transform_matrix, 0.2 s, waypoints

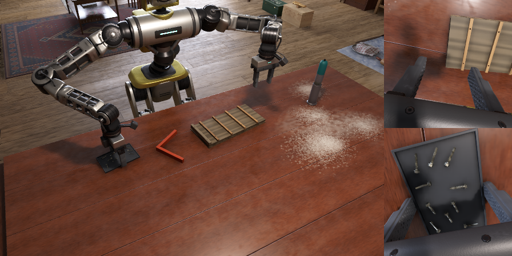R 348 -334 14, 0 0 -100, 99 17 0, 96. L 360 319 182, 0 0 -100, 0 -100 0, 60. Base. Camera 1241 -427 880, -69 32 -65, 43 90 -1
right matrix: -0.170 0.986 -0.002 0.348 0.985 0.170 0.004 -0.334 0.005 -0.002 -1.000 0.014; gripper: 0.096
left matrix: 1.000 0.000 -0.001 0.360 0.000 -1.000 0.003 0.319 -0.001 -0.003 -1.000 0.182; gripper: 0.060
base: 0.000 0.000 0.000

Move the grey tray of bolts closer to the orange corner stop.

right matrix: -0.178 0.984 -0.003 0.347 0.984 0.178 0.005 -0.334 0.006 -0.002 -1.000 0.013; gripper: 0.110
left matrix: 1.000 0.000 -0.001 0.360 0.000 -1.000 0.003 0.320 -0.001 -0.003 -1.000 0.182
